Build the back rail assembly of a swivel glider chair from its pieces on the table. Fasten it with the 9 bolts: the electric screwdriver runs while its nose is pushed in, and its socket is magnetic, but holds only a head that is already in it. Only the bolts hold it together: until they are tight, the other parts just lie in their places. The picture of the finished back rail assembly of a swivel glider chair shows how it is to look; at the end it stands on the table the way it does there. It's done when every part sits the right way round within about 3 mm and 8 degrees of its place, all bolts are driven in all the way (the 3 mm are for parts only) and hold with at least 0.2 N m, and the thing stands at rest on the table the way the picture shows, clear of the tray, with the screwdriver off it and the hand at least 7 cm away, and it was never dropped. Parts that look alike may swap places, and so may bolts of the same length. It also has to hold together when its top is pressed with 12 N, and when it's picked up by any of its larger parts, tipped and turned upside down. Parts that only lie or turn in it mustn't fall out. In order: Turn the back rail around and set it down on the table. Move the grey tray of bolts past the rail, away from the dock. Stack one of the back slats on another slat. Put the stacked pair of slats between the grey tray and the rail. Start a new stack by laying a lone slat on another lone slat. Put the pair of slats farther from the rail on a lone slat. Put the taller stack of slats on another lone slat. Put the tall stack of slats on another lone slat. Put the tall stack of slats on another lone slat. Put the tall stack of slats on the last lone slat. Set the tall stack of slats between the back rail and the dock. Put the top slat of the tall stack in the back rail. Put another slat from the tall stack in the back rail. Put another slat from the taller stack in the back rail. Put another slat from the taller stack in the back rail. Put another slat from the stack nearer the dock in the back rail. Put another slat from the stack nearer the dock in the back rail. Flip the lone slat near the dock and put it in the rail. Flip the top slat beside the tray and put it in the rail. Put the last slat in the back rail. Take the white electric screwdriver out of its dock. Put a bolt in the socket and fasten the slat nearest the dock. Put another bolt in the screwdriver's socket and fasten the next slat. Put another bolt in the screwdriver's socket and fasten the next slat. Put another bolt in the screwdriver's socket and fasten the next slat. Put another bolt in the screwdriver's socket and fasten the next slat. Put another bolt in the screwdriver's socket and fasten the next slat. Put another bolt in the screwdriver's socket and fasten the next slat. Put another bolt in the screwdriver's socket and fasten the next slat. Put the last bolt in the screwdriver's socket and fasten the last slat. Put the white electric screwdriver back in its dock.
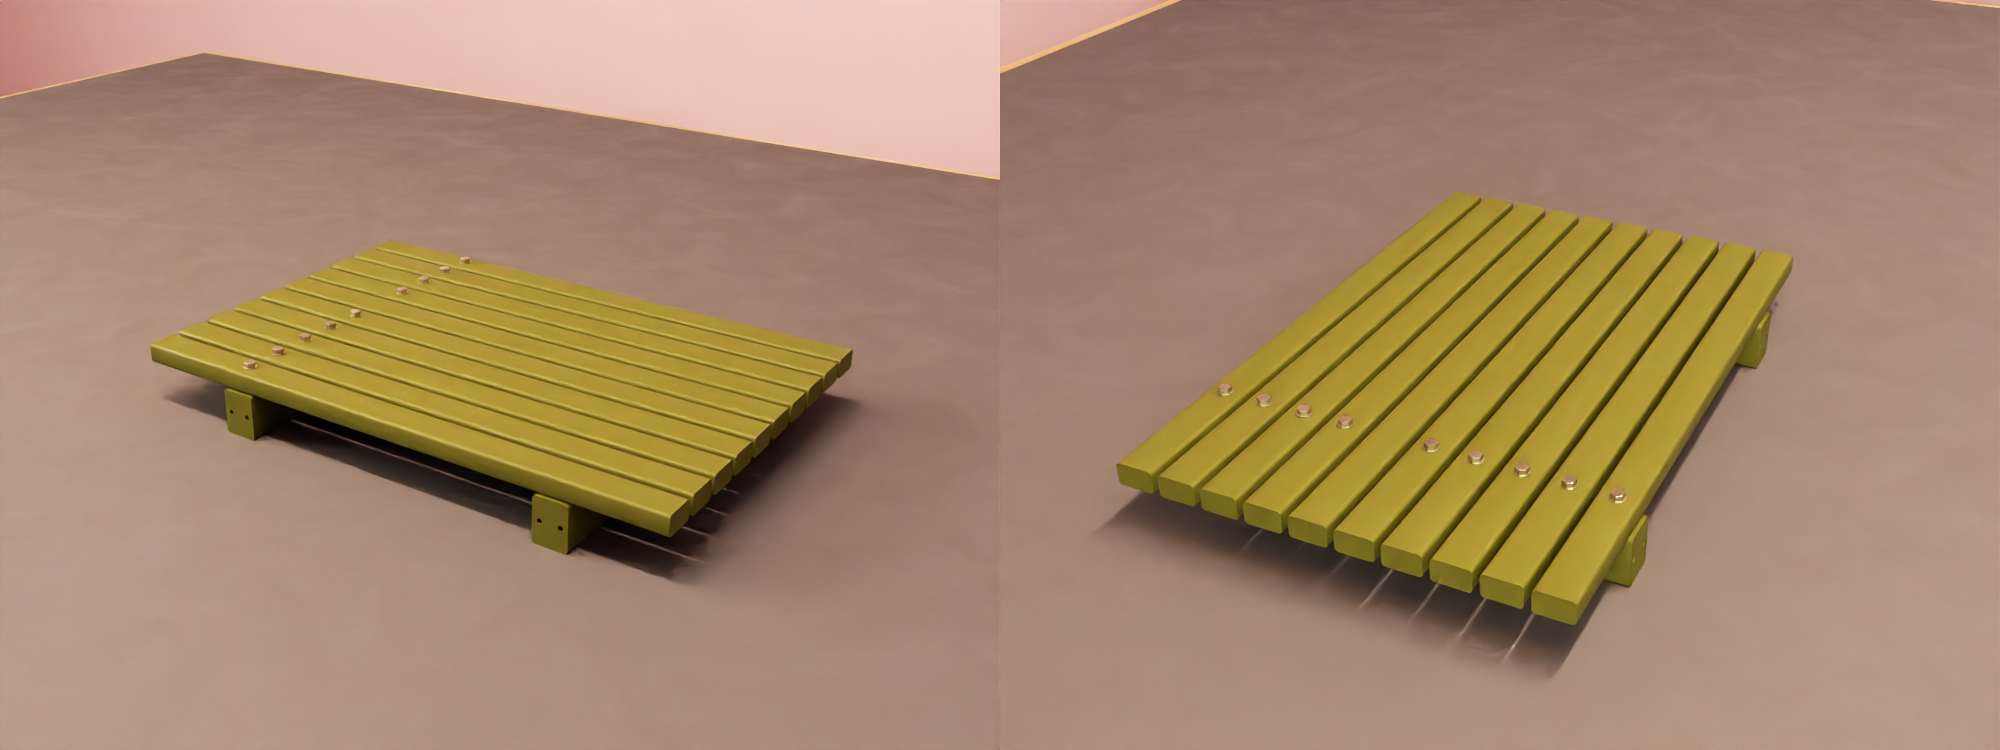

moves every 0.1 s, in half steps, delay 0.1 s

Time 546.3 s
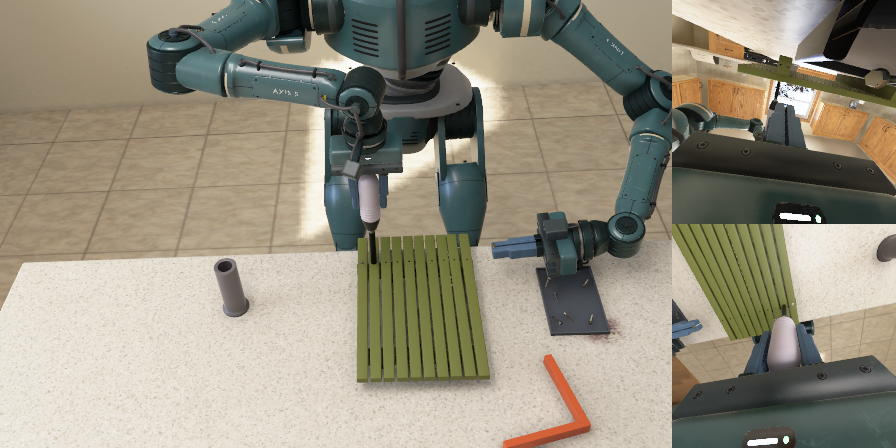C544 R494698475502600501400502502034e424639499 L546724471401511504496500400002e629698537

hold
R500508500
R500498500
R500482500
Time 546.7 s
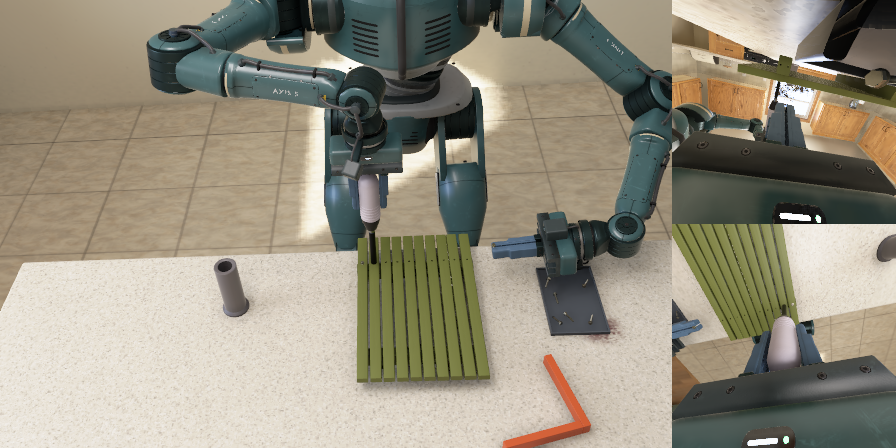C544 R494698475502600501400502502034e424639499 L546724471401511504496500400002e629698537

R504460498e504476504
R510436499
R532440496 L500500500
R557460492
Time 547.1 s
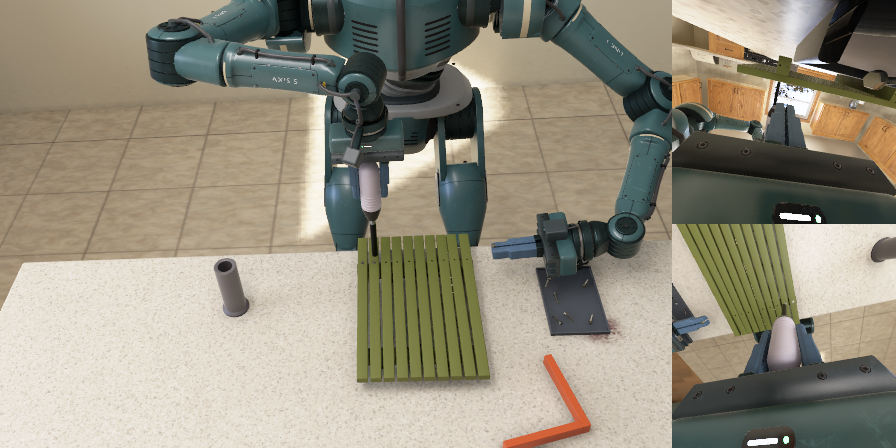C544 R495689474502600501400502502034e425634499 L546725471401511504496500400002e629698537

R579476492
R593484492e586486478
R597484493
R595484493
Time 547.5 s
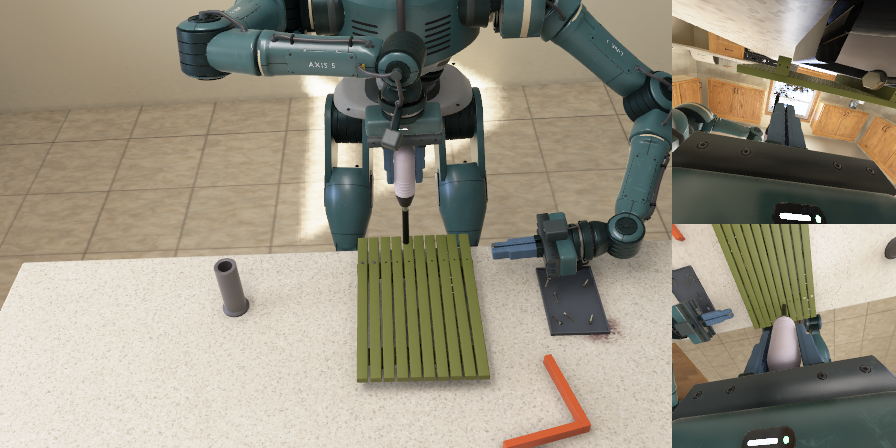C544 R512683473502600501400502502034e440631495 L546725471401511504496500400002e629698537

R595484495
R592486496e592492502
R581490496
R564494497
